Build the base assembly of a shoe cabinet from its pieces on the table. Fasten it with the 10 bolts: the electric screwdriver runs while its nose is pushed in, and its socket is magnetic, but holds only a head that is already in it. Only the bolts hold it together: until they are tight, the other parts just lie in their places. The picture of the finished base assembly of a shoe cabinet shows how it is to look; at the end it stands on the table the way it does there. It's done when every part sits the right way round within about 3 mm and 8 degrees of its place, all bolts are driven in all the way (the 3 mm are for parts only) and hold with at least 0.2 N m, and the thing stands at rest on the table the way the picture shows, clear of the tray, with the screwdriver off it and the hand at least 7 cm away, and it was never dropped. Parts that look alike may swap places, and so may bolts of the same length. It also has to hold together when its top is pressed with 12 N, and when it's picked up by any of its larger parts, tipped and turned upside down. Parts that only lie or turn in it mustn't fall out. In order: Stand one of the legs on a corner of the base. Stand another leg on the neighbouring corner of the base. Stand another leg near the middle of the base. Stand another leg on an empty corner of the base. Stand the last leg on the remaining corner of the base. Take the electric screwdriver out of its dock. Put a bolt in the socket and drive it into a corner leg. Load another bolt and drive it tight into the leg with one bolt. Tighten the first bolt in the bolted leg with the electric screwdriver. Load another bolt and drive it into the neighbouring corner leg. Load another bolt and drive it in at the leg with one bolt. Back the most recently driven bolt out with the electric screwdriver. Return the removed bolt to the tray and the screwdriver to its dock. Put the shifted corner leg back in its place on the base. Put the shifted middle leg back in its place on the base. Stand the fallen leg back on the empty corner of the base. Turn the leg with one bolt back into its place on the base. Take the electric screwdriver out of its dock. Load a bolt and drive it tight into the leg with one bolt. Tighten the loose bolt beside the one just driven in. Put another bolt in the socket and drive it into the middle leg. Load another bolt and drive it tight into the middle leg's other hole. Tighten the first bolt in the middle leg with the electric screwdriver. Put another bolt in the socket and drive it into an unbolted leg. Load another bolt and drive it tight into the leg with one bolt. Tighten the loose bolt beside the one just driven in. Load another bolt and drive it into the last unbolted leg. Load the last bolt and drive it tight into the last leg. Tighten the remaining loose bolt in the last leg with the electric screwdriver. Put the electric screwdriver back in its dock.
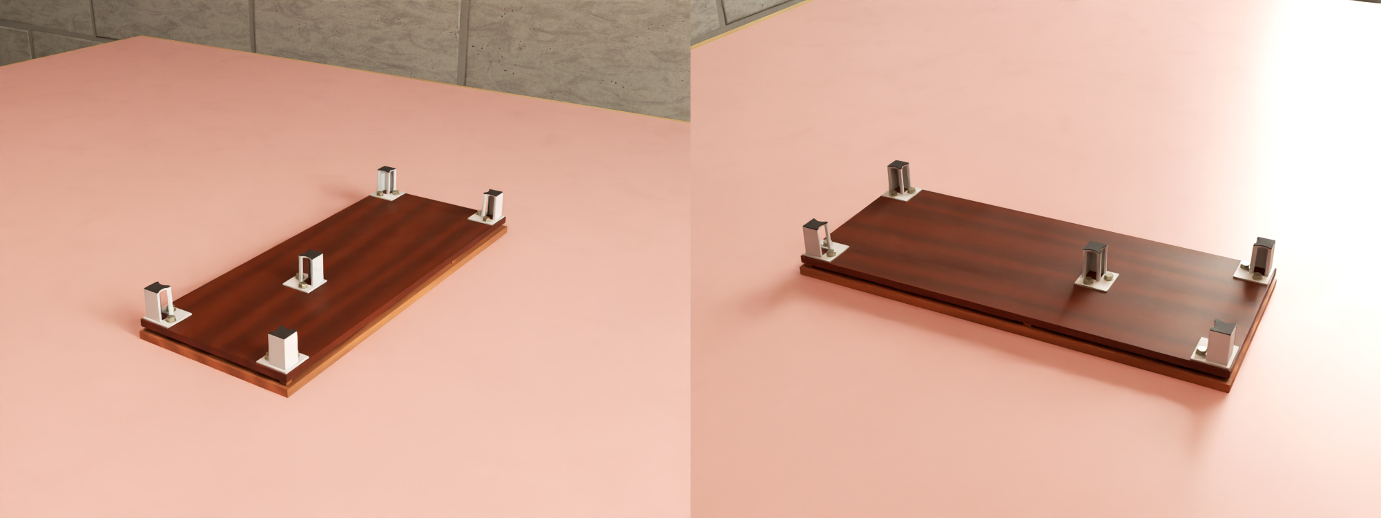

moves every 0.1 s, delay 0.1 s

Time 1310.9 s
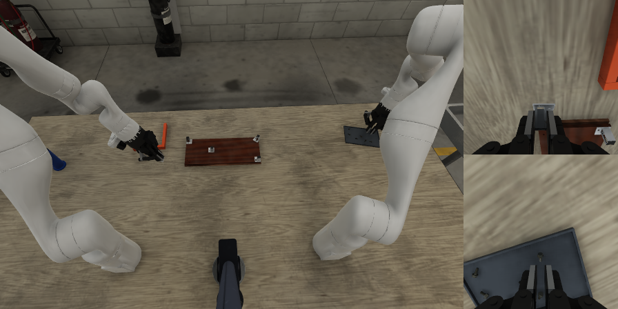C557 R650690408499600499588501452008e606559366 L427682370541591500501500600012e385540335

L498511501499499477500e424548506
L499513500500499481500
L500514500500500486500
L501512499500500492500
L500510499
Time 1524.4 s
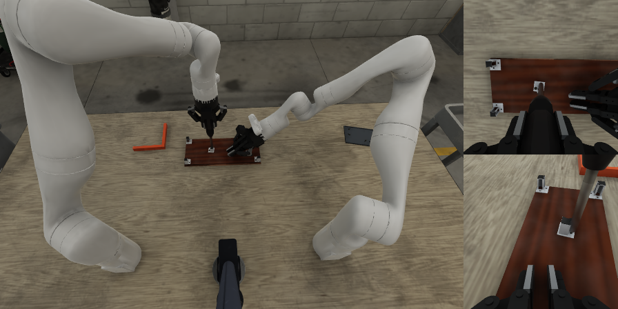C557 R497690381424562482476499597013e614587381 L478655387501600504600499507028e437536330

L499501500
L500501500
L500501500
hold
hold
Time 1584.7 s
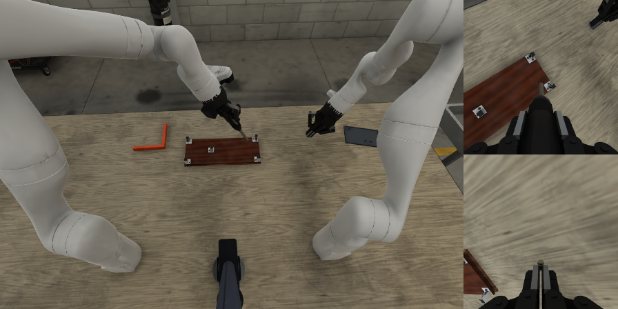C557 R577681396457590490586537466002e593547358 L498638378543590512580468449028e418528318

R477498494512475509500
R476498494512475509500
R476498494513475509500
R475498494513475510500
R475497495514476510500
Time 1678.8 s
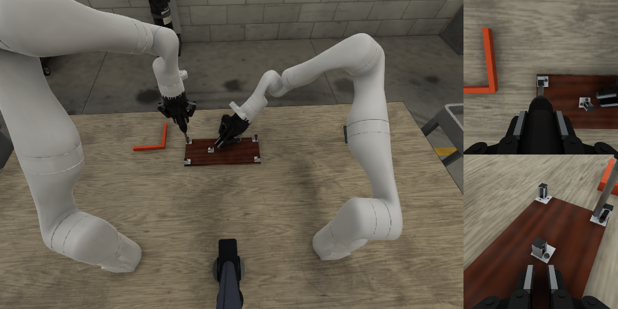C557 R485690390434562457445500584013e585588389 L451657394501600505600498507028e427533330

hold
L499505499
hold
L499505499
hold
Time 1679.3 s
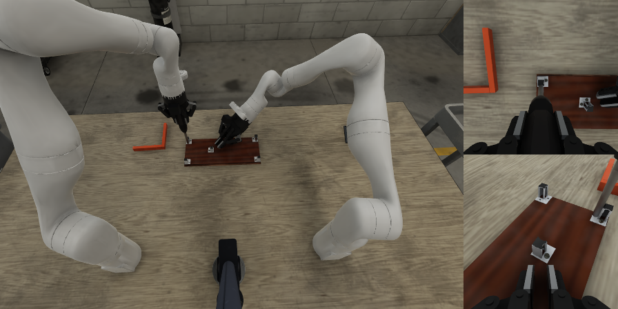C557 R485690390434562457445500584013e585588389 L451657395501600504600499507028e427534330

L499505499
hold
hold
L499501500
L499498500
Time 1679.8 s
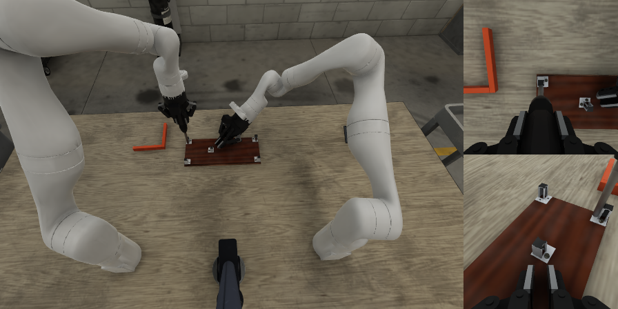C557 R485690390434562457445500584013e585588389 L451657395501600504600499507028e427534330

L499499500
hold
hold
hold
hold
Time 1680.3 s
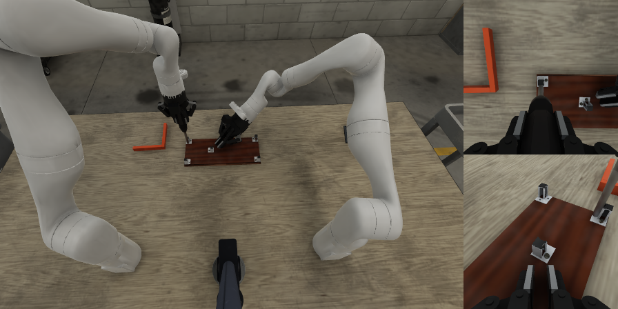C557 R485690390434562457445500584013e585588389 L451657395501600504600498507028e427534330

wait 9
L500499500
L500498500
L500496500
L500493500
L500490500
L500490499
L501490499
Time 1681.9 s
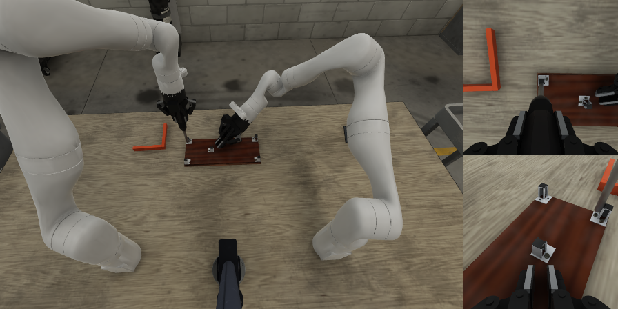C557 R485690390434562457445500584013e585588389 L451654395501600504600499507028e427533329

L502489499
L504490502
L505492504
L506493506
L507495507
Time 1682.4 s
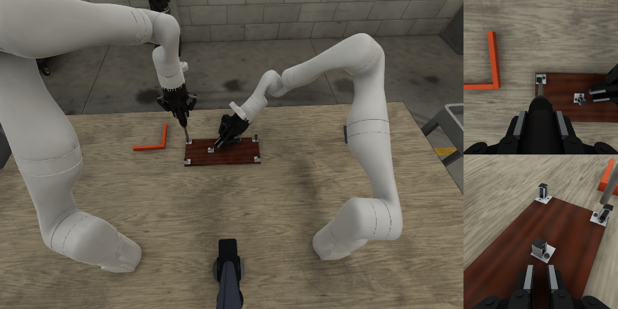C557 R485690390434562457445500584013e585588389 L453649396501600504600499507028e427533328

L505497506
L503498504
hold
hold
hold
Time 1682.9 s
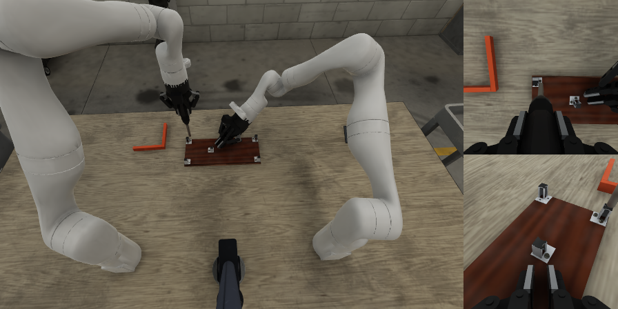C557 R485690390434562457445500584013e585588389 L455648397501600504600499507028e428533329

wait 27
L500500501
L500501501
L500504500
L500506500
L499508500
L499508500
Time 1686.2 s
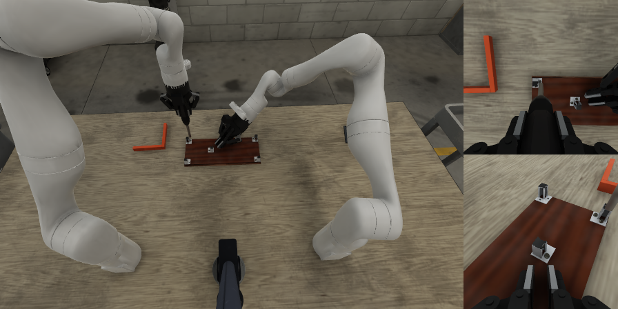C557 R485690390434562457445500584013e585588389 L455650398501600504600499507028e428534330

L498507499
L499505500
L499502500
L500501500
L500501500
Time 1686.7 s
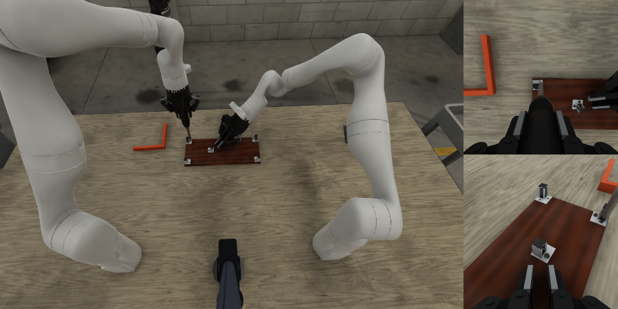C557 R485690390434562457445500584013e585588389 L454654398501600504600499507028e428535331

L500501500
L500502500
L500503500
L500503500
L500503500
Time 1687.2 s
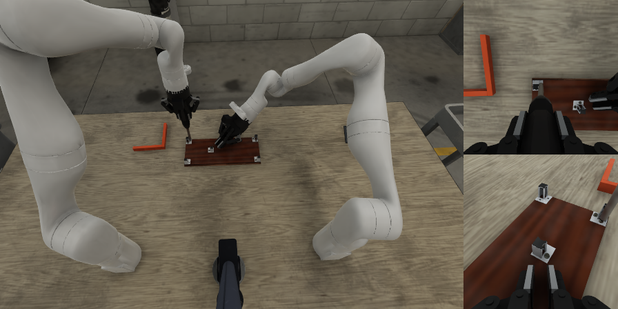C557 R485690390434562457445500584013e585588389 L454655398501600504600499507028e429535332

L500503499
L500503498
L499505498
L499506498
L499506498
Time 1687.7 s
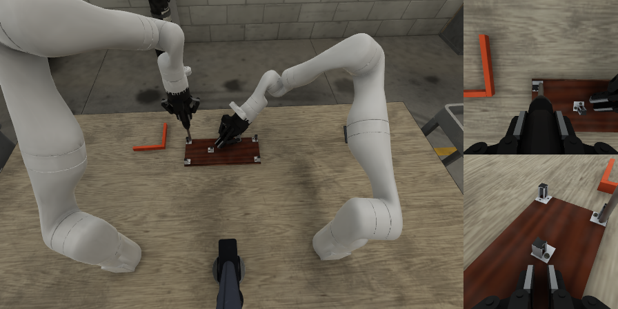C557 R485690390434562457445500584013e585588389 L454656398501600505600499507028e429535332

L499506498
hold
L498505499
hold
L501505499
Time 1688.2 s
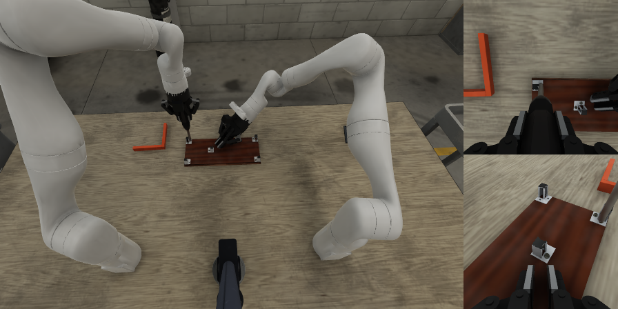C557 R485690390434562457445500584013e585588389 L454657397501600504600498507028e428535332

hold
hold
L499504499
hold
L499502499
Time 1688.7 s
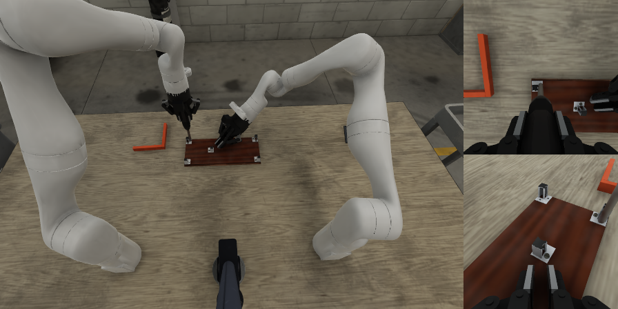C557 R485690390434562457445500584013e585588389 L454657397501600504600499507028e429535332

L499500500
L499499500
hold
hold
L500500500
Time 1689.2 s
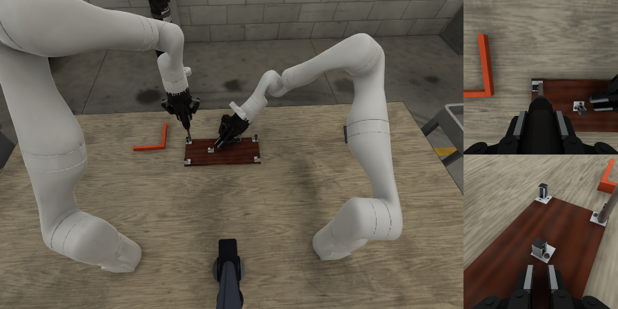C557 R485690390434562457445500584013e585588389 L454656398501600504600499507028e428535332

hold
hold
hold
hold
hold
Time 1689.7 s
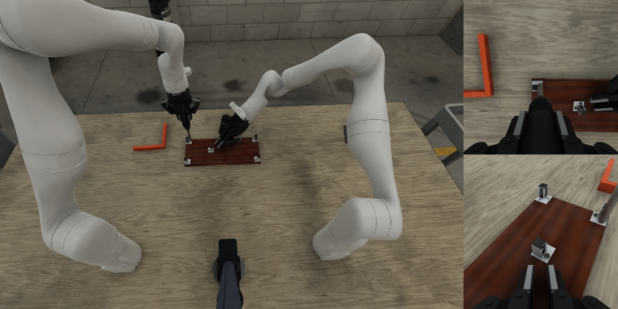C557 R485690390434562457445500584013e585588389 L454656398501600504600499507028e429535332

hold
hold
hold
hold
hold
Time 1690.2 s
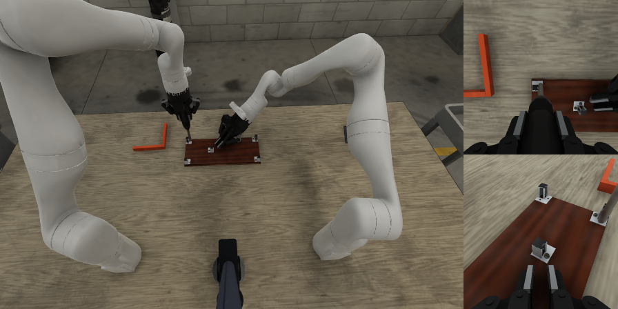C557 R485690390434562457445500584013e585588389 L454656398501600504600499507028e429535332

L499501500
L499503499
L499504499
L499505499
L500505499
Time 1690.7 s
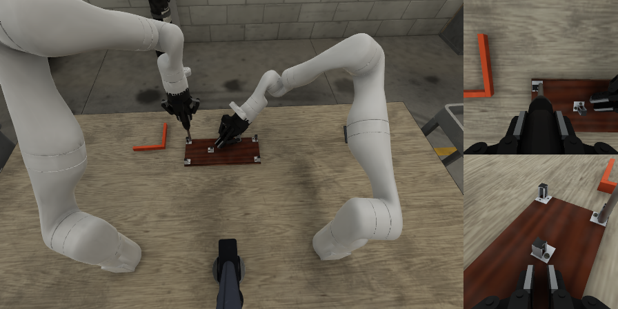C557 R485690390434562457445500584013e585588389 L454657397501600504600498507028e428535332

hold
hold
hold
hold
L499505499
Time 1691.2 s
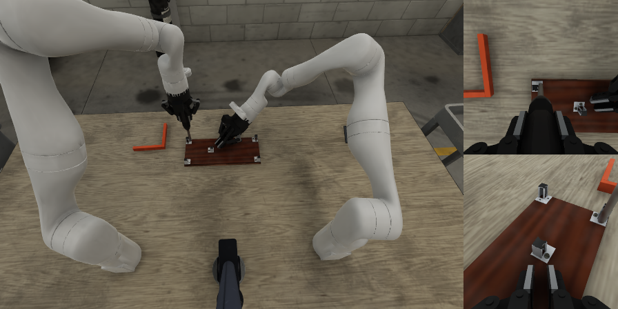C557 R485690390434562457445500584013e585588389 L454657397501600504600499507028e429535332

hold
L499504499
hold
hold
L500505500
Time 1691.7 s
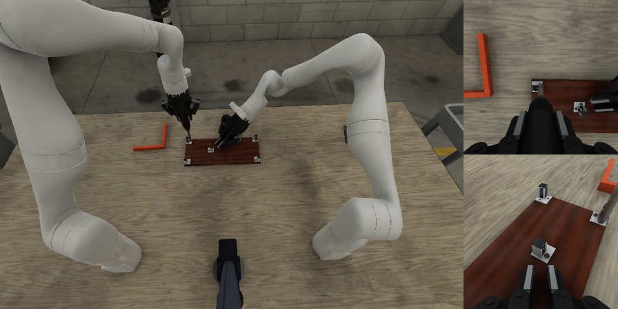C557 R485690390434562457445500584013e585588389 L454657397501600505600498507028e428535332

hold
hold
hold
hold
hold
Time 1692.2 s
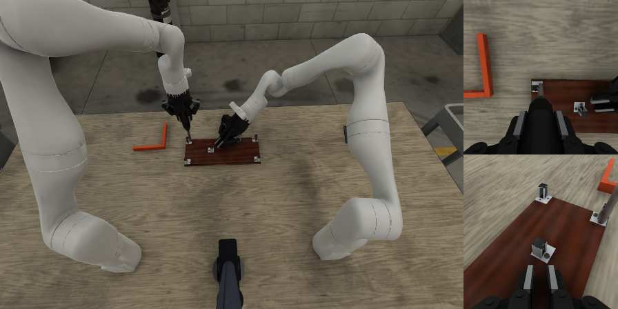C557 R485690390434562457445500584013e585588389 L454657397501600504600499507028e429535333

hold
hold
hold
hold
hold
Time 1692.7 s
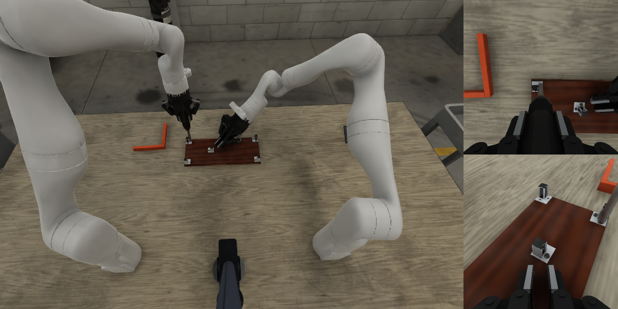C557 R485690390434562457445500584013e585588389 L454657397501600504600499507028e429535333

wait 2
L499505499
L499503499
L500500500
L501498500
hold
L500500500
hold
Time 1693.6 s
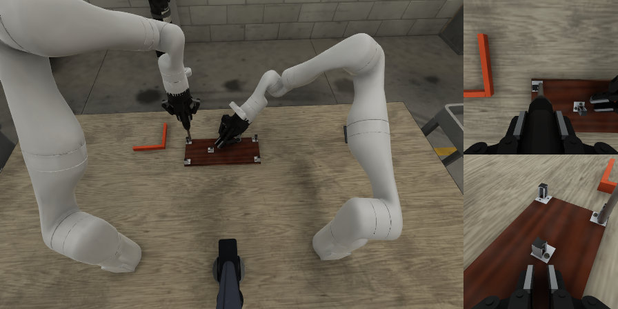C557 R485690390434562457445500584013e585588389 L454657397501600504600499507028e429535332

hold
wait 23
L500499500
L500498501
L500496501
L500494501
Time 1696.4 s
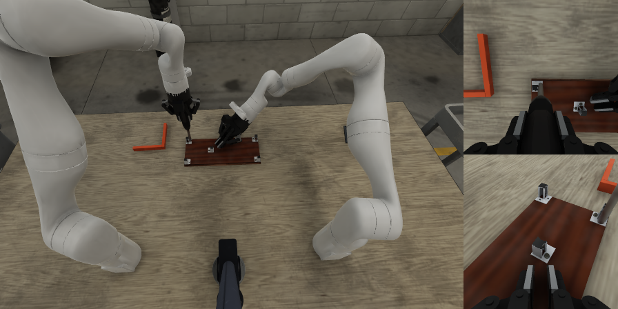C557 R485690390434562457445500584013e585588389 L454657398501600504600499507028e429535333

L501492501
R501502500 L501491501
R501499500 L502491500
R502496501 L502489500
R505489503 L502488500
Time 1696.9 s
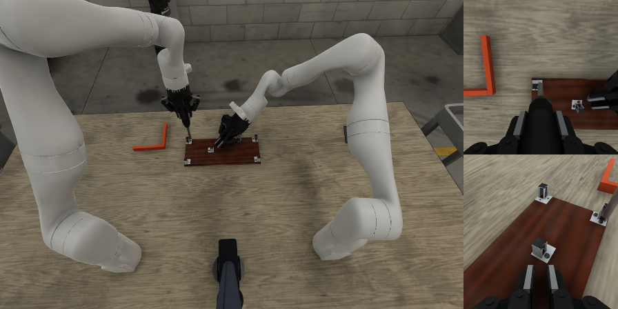C557 R485689390434562457445500584013e585588389 L455653398501600504600499507028e429535331

R508484504 L502489500
R515482506500501499500 L501490500
R522483506498503497503 L500494500
R531487507496506493500 L500496500
R538493505494509490500
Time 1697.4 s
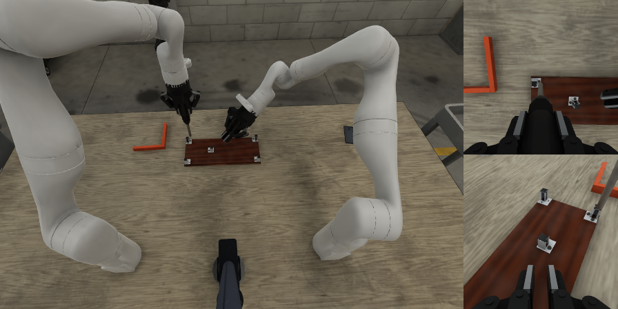C557 R493681393435563458448503585013e589582385 L455648398501600504600499507028e428534330

R546498504492512487500
R552501502491514484500
R555500502491516483500
R556500502491517483500e504473481
R556499502492517484500
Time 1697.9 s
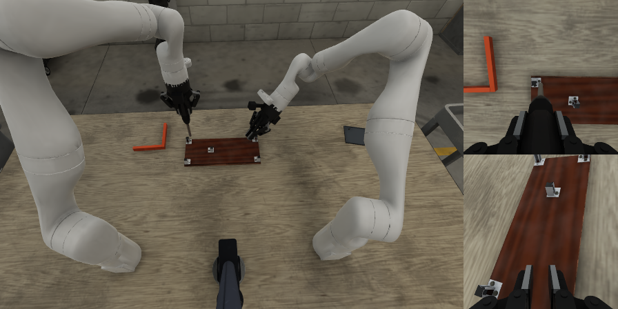C557 R522681395444575464479529593016e595565375 L455648398501600504600499507028e428533329

R554498501492517484500
R554499501493518484500
R552499501493519485500
R553500501494519485500
R554499502494519485500
